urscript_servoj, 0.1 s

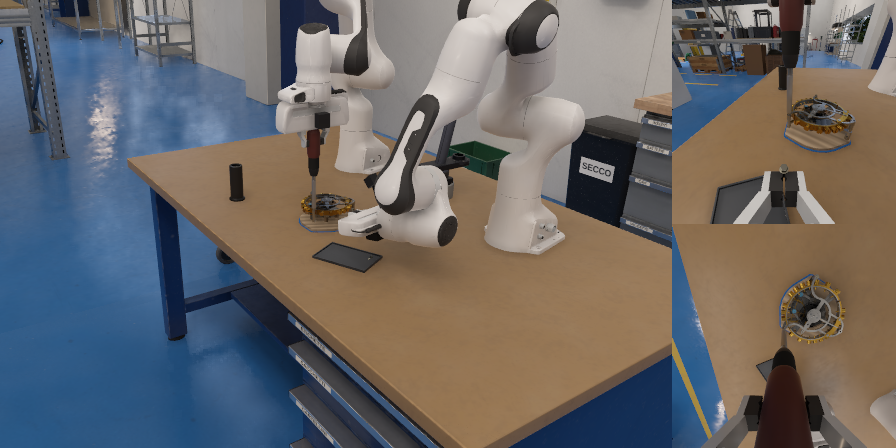R joints 24 8 19 121 -3 51 -45, 473 23 252, 0 0 -100, -100 0 0, 35. L joints -27 26 24 147 91 69 9, 455 192 103, 17 -97 -18, -98 -17 -1, 2. Camera 1313 1358 713, -52 -76 -40, -83 56 2
servoj([0.4266, 0.1417, 0.3274, 2.1156, -0.0552, 0.8903, -0.7862]) # right
rq_move(143) # right
servoj([-0.4751, 0.4560, 0.4118, 2.5585, 1.5909, 1.2092, 0.1498]) # left
rq_move(249) # left

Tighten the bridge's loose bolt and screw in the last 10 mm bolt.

servoj([0.4266, 0.1405, 0.3276, 2.1128, -0.0552, 0.8931, -0.7857]) # right
rq_move(174) # right
rq_move(247) # left
